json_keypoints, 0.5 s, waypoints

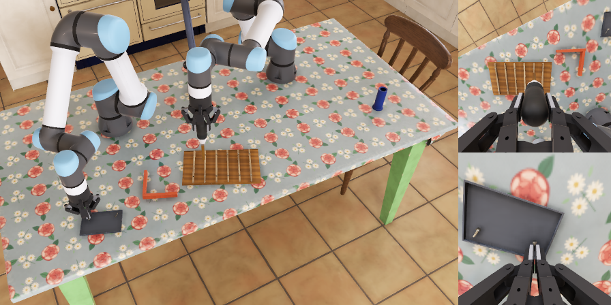R 506 -645 797, 1 0 -100, -3 -100 0, 2. L 517 -180 1053, 2 -4 -100, -40 -92 3, 36. Camera 1603 -565 2151, -62 28 -73, 42 91 -1
{"right": {"points": [504.9, -644.2, 917.4, 506.6, -634.0, 797.4, 505.9, -655.7, 797.5]}, "left": {"points": [515.1, -176.1, 1173.1, 506.2, -205.9, 1053.9, 528.4, -154.8, 1052.5]}}

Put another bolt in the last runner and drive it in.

{"right": {"points": [481.9, -582.8, 947.7, 506.3, -565.9, 831.0, 511.5, -585.2, 831.0]}, "left": {"points": [515.0, -176.2, 1173.4, 507.8, -201.5, 1054.0, 526.8, -158.5, 1053.0]}}
